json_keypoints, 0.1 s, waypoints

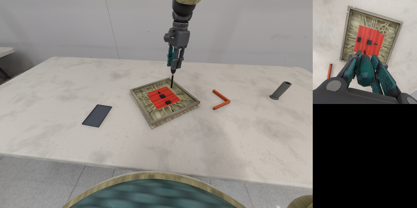R 692 -20 997, -4 5 -100, 84 55 -1, 27. Base. Head 6 44. Camera 131 8 1258, 71 8 -70, 11 -99 0
{"arm": {"points": [696.9, -25.7, 1116.7, 672.5, -32.8, 997.1, 711.9, -7.0, 996.8]}, "base": [0.0, 0.0, 0.000], "head": [0.109, 0.775]}

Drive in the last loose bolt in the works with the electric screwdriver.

{"arm": {"points": [682.2, 47.2, 1115.1, 668.4, 47.7, 995.4, 686.2, 59.4, 995.3]}, "base": [0.0, 0.0, -0.001], "head": [0.104, 0.776]}
